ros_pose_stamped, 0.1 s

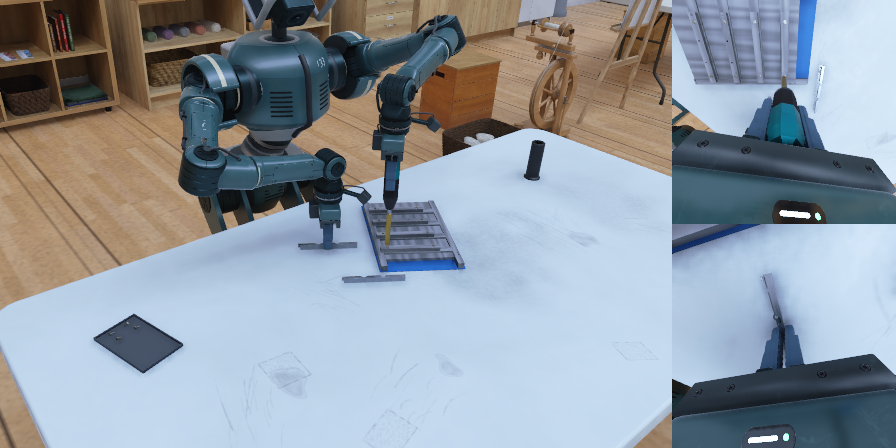R 350 -83 776, 0 1 -100, 84 -54 0, 6. L 456 8 960, 0 0 -100, 70 -71 0, 34. Base. Camera 1356 -873 1575, -67 54 -50, 62 79 3
right_pose: {position: {x: 0.3496, y: -0.0826, z: 0.7759}, orientation: {x: -0.876, y: -0.482, z: -0.001, w: 0.002}}
right_gripper: {position: 0.0056}
left_pose: {position: {x: 0.4564, y: 0.0083, z: 0.9600}, orientation: {x: -0.925, y: -0.379, z: -0.002, w: 0.001}}
left_gripper: {position: 0.0336}
base: {forward: 0.0000, left: 0.0000, turn_left: 0.000}

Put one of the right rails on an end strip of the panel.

right_pose: {position: {x: 0.3494, y: -0.0820, z: 0.7872}, orientation: {x: -0.876, y: -0.482, z: -0.002, w: 0.002}}
right_gripper: {position: 0.0000}
left_pose: {position: {x: 0.4564, y: 0.0098, z: 0.9729}, orientation: {x: -0.925, y: -0.379, z: -0.002, w: 0.001}}
left_gripper: {position: 0.0003}
base: {forward: -0.0001, left: 0.0001, turn_left: 0.000}
